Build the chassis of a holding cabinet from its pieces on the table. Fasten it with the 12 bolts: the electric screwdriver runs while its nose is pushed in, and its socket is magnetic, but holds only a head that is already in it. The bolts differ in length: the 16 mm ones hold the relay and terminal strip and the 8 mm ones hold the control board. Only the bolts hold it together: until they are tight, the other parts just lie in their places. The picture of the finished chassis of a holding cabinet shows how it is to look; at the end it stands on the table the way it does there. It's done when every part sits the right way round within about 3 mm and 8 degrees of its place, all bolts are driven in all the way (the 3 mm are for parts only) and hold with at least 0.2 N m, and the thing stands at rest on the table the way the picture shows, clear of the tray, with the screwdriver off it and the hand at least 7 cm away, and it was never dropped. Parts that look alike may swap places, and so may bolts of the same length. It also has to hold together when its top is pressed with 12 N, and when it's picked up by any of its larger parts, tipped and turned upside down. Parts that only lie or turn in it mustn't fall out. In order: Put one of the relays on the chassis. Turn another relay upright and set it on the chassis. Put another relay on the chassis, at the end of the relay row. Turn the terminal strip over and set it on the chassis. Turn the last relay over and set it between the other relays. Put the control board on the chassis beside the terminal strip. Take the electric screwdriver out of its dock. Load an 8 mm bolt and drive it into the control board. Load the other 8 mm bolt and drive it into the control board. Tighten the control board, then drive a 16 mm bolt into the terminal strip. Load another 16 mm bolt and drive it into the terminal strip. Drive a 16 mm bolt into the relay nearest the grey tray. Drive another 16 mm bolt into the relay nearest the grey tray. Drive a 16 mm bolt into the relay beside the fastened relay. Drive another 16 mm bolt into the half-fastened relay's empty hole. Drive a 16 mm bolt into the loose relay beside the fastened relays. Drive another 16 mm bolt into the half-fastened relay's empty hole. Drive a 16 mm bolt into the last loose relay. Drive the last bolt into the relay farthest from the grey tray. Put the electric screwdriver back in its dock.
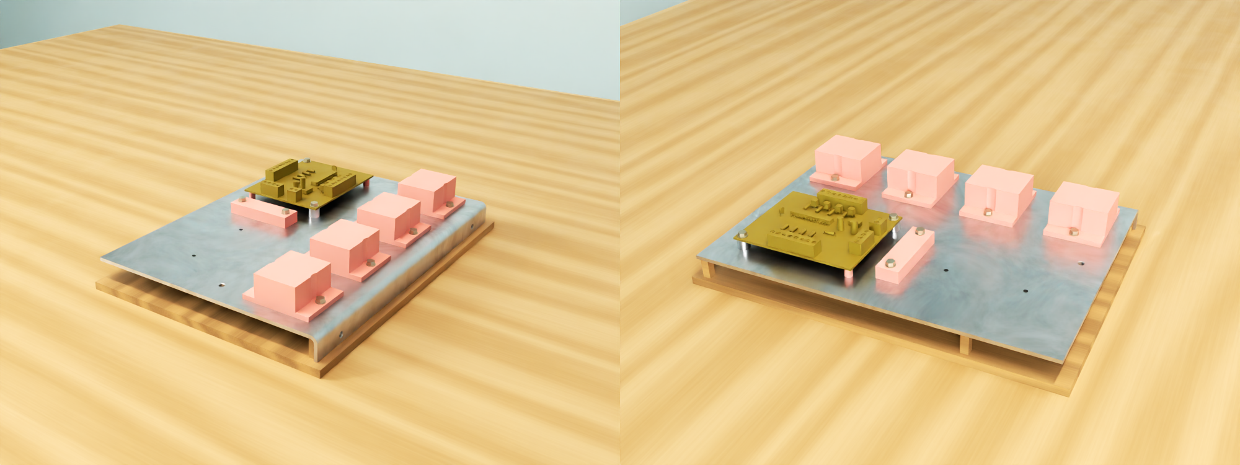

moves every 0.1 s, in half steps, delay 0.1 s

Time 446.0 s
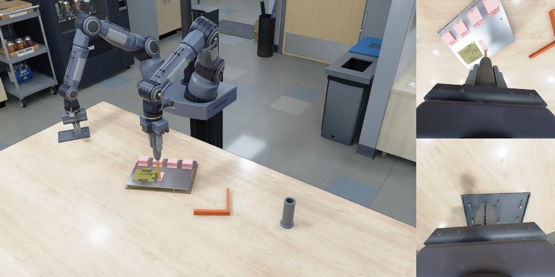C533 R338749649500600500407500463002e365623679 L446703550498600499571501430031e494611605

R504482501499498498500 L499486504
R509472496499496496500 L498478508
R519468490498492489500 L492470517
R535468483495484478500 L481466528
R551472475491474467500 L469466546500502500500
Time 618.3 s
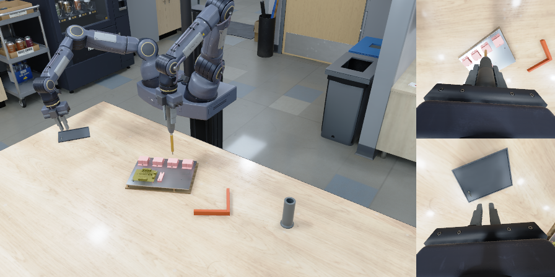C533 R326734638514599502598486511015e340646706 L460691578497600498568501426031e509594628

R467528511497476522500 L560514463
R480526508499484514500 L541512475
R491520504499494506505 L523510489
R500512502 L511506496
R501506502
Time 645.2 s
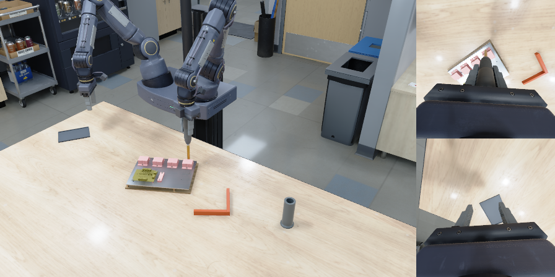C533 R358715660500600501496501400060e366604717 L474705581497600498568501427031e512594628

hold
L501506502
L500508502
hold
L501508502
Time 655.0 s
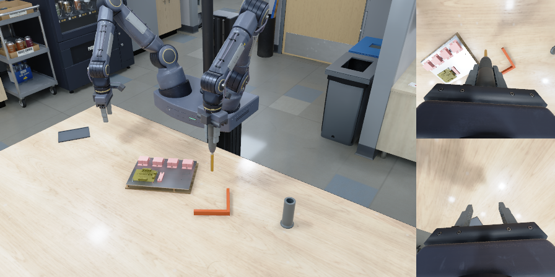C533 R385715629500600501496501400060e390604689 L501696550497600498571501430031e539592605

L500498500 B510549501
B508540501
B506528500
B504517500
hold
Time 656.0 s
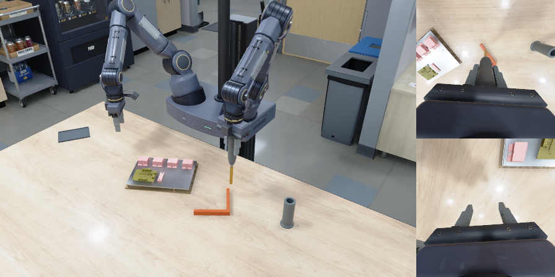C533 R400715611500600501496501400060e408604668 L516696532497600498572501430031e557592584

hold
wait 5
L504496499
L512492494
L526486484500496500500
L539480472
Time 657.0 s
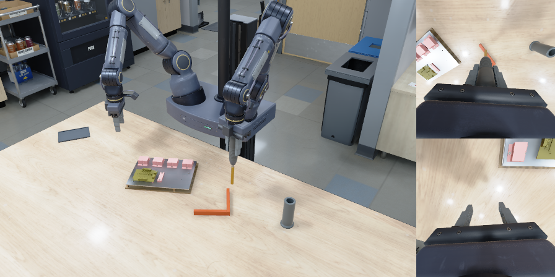C533 R400715611500600501496501400060e408604668 L518696531497600498572501430031e557592585

L552472461500494500500
L566466448498492500500
L575462443498492500500
L573460443498492500500
L575460442499492498500
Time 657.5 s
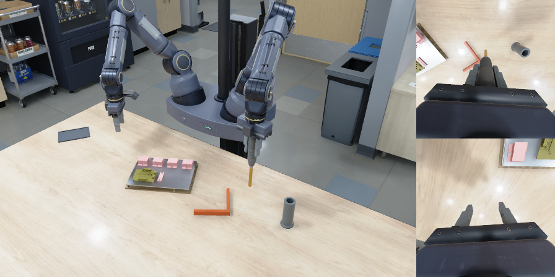C533 R400715611500600501496501400060e408604668 L535688518497600497576501435031e559593585

L577462442500492498500
L577464442500492500500
L575466442498492500500
L568468448498492500500
L555472459499494498500
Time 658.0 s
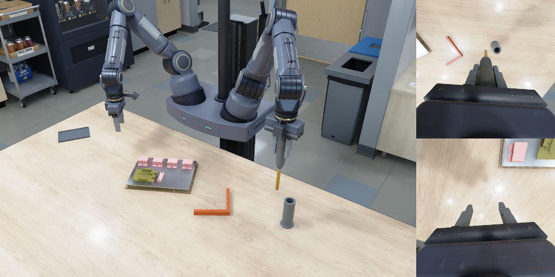C533 R400715611500600501496501400060e408604668 L556678501498600497581500441031e560596579

L540478470499496498500
L527486482498496500500
L514490491
L504494499
hold
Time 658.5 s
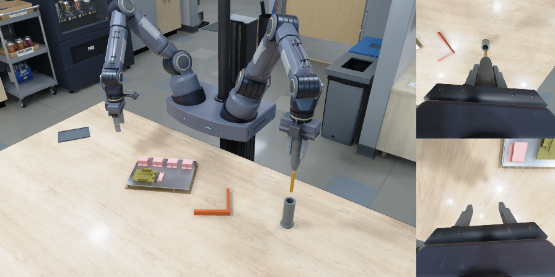C533 R400715611500600501496501400060e408604668 L564674495498600496583499444031e560599574

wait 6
L501498504
L501504504
L501512504
L501522504
L501532506
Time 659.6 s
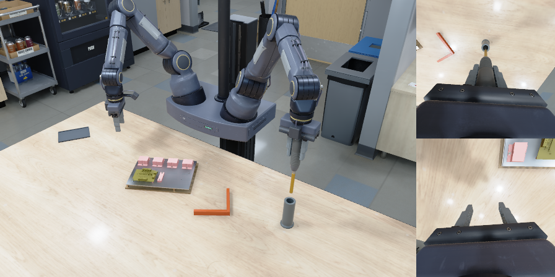C533 R400715611500600501496501400060e408604668 L564676495498600496583499444031e560599573

L501542506
L501550506
L501558504
L499560504
L500560502
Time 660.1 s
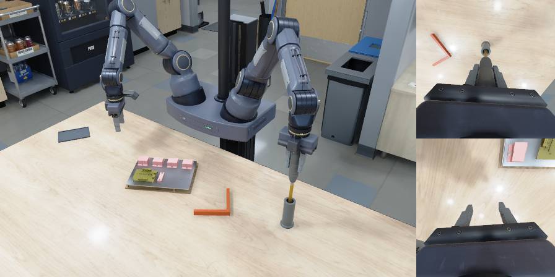C533 R400715611500600501496501400060e408604668 L564690496498600496583499444031e561601570

L500560500
L500554502
L499542504
L501526504
L501514504
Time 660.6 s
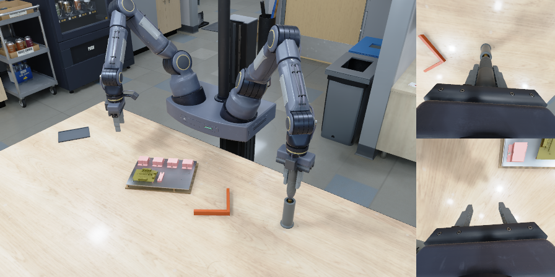C533 R400715611500600501496501400060e408604668 L564706496498600496583499444031e560605564

hold
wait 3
L500496502
L500498502
L500502502
L500506502
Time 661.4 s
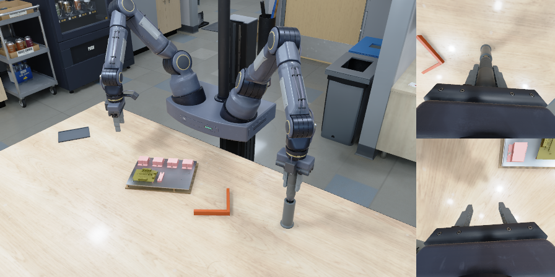C533 R400715611500600501496501400060e408604668 L564708496498600496583499444031e560606563

L500506502
L500506502
L500504502
L499506504
L499508504
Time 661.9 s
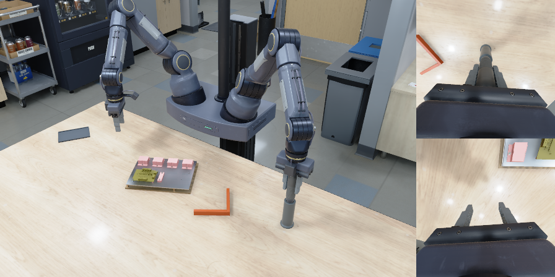C533 R400715611500600501496501400060e408604668 L564711495498600496583499444031e560607562

L501508504
L500496502500500500500
L499496504502500500500
hold
hold
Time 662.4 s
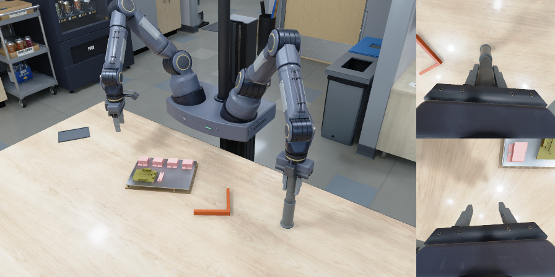C533 R400715611500600501496501400060e408604668 L564711495499600495583499444031e560608562

hold
hold
hold
L501498506502500500531
hold
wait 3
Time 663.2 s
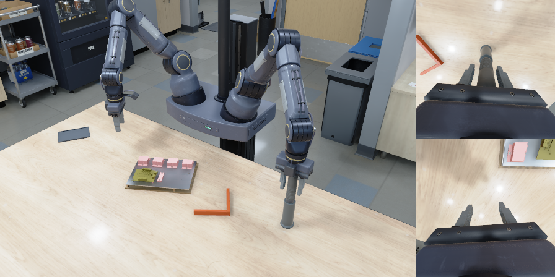C533 R400715611500600501496501400060e408604668 L564711496498600496583499444057e560608562

hold
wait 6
L500494502
L500486502
L500472502
L501452502
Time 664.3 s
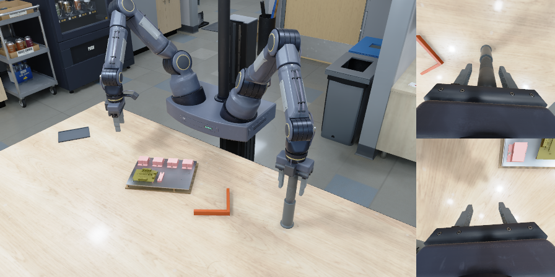C533 R400715611500600501496501400060e408604668 L564710496498600496583499444062e560607562

L501436502
L501422502
L500418502
L501426502
L501440502
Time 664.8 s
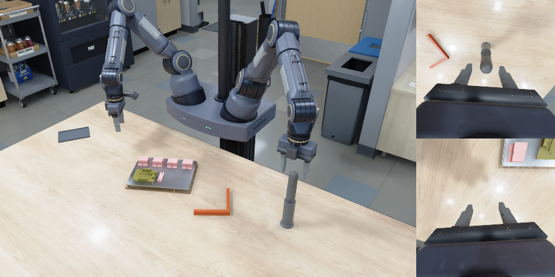C533 R400715611500600501496501400060e408604668 L564692496498600496583499444062e560602569

L501458502
L500476502
L500490502
hold
hold
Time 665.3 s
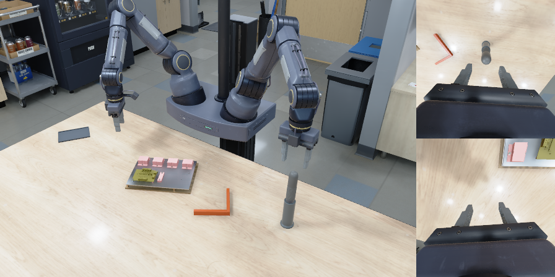C533 R400715611500600501496501400060e408604668 L564683496498600496583499444062e560600572

hold
hold
hold
hold
hold
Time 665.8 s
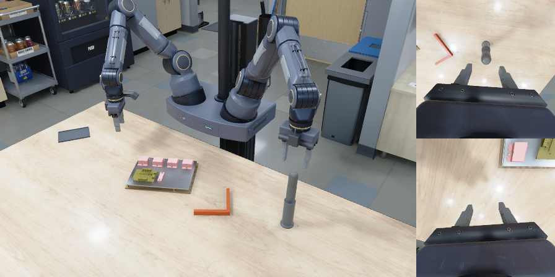C533 R400715611500600501496501400060e408604668 L564683496498600496583499444062e560600572

hold
hold
hold
hold
hold
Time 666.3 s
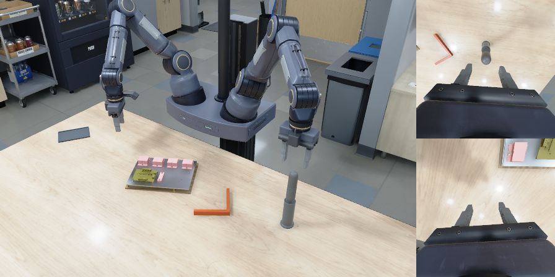C533 R400715611500600501496501400060e408604668 L564683496498600496583499444062e560600572

done
